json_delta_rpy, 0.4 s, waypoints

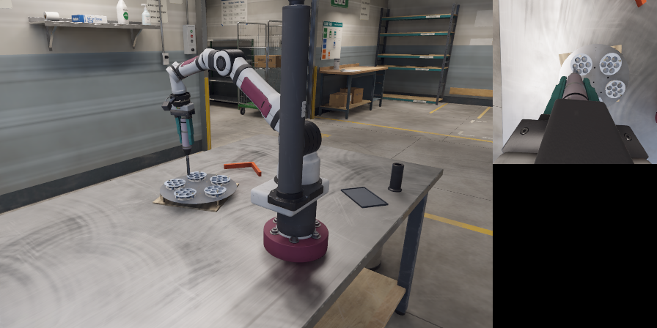R 530 -93 177, 2 -12 -99, -98 -17 0, 32. Camera -425 704 510, 61 -72 -33, -77 -64 -1

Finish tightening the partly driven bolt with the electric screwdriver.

{"arm": {"position": {"x": 0.0, "y": 0.0, "z": -4.6}, "grip": 0.00}}
